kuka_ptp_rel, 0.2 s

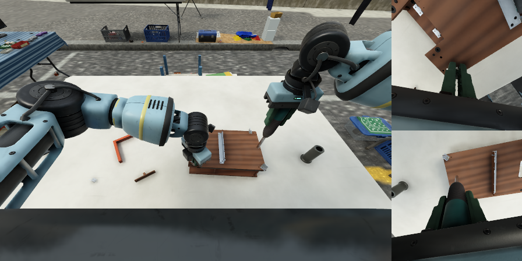R joints 109 51 -78 112 -86 101 62, 446 -243 289, -1 -1 -100, 0 100 -1, 32. L joints 106 11 -108 99 82 -72 -143, 406 1 95, 0 1 -100, -80 -60 0, 6. Torso joints 459. Base. Camera 156 0 609, 62 0 -78, 0 -100 0

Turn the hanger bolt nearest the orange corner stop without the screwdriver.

R: GRIP(0.0)
L: GRIP(0.0)
